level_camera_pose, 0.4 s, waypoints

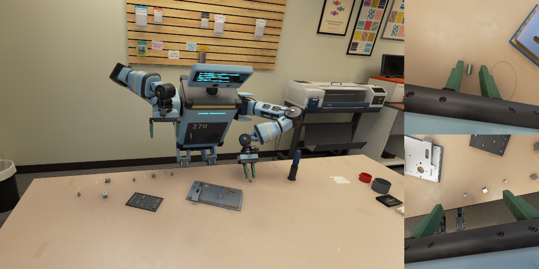R -146 440 1036, 0 100 0, -96 0 -26, 110. L 324 696 1131, 15 77 -61, -97 0 -25, 30. Base. Camera 731, 3 38 92, 100 -7 0
R463610509500600500404500474110 L581674533515577439403500475030 B500500500

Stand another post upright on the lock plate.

L581675533516578439403500475024
